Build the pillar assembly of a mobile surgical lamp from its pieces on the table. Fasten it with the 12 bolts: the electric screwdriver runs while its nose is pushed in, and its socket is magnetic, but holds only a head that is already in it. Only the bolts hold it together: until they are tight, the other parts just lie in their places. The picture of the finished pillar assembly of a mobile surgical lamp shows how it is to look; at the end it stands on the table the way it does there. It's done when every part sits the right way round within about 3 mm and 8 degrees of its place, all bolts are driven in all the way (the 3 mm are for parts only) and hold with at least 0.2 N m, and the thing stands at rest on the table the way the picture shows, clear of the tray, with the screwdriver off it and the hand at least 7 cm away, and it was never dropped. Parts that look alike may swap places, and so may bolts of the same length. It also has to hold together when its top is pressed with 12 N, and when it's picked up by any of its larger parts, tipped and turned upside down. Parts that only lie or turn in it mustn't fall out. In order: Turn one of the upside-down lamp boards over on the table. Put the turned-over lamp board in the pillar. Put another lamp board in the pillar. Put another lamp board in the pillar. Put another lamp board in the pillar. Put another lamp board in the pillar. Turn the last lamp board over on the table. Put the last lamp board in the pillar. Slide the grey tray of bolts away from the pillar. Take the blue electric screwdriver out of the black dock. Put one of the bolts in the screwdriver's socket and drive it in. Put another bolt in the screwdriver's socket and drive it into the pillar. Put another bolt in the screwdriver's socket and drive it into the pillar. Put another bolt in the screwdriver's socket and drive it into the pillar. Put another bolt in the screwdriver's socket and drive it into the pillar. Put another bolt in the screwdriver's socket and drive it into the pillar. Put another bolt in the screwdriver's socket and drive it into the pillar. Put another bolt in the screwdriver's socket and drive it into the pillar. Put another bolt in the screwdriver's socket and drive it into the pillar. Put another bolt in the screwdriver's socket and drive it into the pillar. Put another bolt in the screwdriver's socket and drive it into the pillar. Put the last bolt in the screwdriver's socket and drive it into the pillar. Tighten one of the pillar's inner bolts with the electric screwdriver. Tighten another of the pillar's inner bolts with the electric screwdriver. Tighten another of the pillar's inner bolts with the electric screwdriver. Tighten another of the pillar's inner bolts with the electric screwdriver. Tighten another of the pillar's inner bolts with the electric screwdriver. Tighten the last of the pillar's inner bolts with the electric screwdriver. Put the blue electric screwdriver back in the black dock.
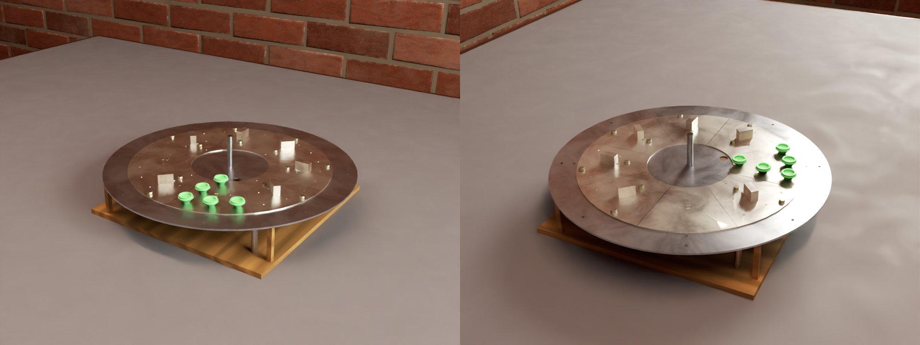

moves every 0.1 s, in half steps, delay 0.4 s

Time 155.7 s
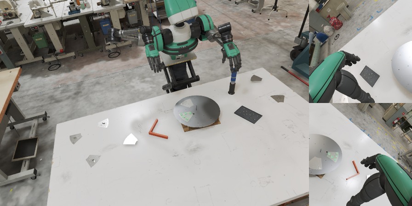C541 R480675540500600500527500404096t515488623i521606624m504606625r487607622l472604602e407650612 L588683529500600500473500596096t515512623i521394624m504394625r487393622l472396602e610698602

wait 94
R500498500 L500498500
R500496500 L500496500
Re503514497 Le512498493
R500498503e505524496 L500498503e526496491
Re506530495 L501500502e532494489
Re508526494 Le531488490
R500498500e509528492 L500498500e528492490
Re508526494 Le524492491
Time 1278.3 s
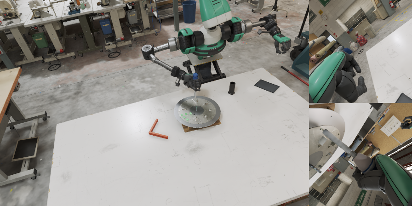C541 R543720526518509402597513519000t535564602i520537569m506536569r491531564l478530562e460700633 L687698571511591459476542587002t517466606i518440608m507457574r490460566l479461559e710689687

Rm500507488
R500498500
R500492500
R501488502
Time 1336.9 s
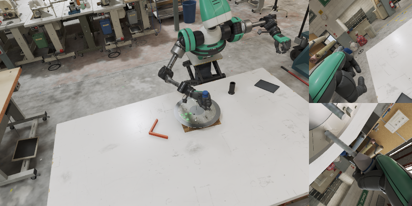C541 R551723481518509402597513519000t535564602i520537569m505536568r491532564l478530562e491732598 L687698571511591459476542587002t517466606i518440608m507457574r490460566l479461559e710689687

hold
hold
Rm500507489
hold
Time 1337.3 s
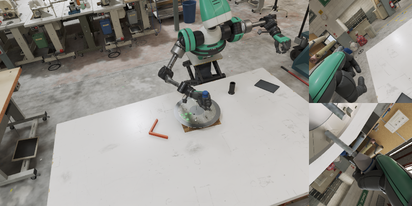C541 R551723481518509402597513519000t535564602i520537569m506536568r491532564l478530562e491732598 L687698571511591459476542587002t517466606i518440608m507457574r490460566l479461559e710689687

hold
hold
hold
hold
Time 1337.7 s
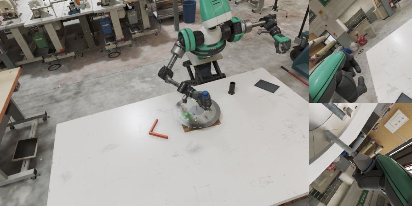C541 R551723481518509402597513519000t535564602i520537569m506536568r491532564l478530562e491733598 L687698571511591459476542587002t517466606i518440608m507457574r490460566l479461559e710689687

hold
hold
Rm499507488
hold
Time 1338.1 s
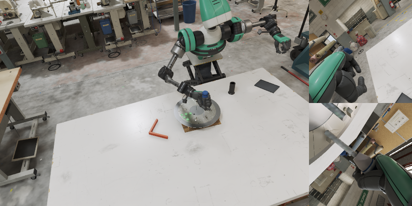C541 R551723481518509402597513519000t535564602i520538569m506536569r491532564l478530562e491733598 L687698571511591459476542587002t517466606i518440608m507457574r490460566l479461559e710689687

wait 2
R504506502497500505500
R518500506496500517500m500507488l500509486
R530498509495500528500
R536502509494500534500
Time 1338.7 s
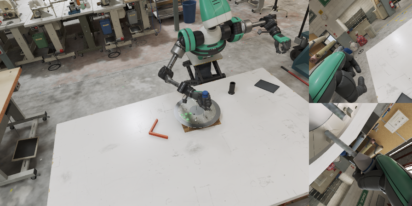C541 R551723481518509402597513519000t535564602i520537569m505536569r491532564l478530562e491733598 L687698571511591459476542587002t517466606i518440608m507457574r490460566l479461559e710689687

R532506510494500531500
R522504508495500522500
R511502504m501507488
R504498502
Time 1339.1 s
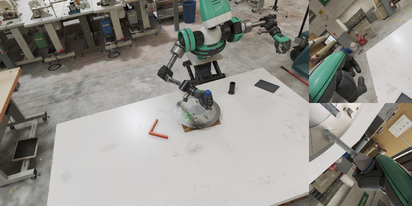C541 R555722482517509402595524519000t535564602i520537569m505536568r491532564l478530562e490730597 L687698571511591459476542587002t517466606i518440608m507457574r490460566l479461559e710689687

R497492500502500499500
R484482500503500485500
R470470499505500472500
R463462497507500468500
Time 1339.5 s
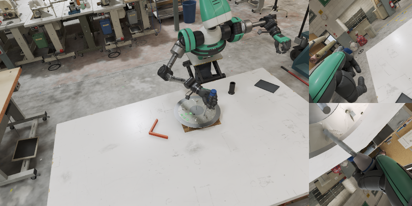C541 R559723483516508402590539518000t535564602i520537569m505536568r491532564l478530562e490728595 L687698571511591459476542587002t517466606i518440608m507457574r490460566l479461559e710689687

R466470494505500472500m500507489
R481484495504500483500e495500504
hold
hold
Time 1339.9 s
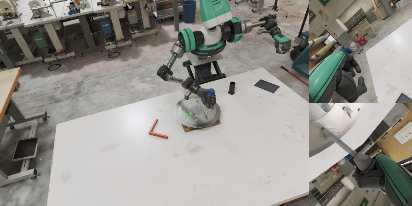C541 R556720482517508402594529519000t535564602i520537569m506536568r491532564l478530562e489728596 L687698571511591459476542587002t517466606i518440608m507457574r490460566l479461559e710689687

Rm499507489
hold
R498498501
R486498499502500499500
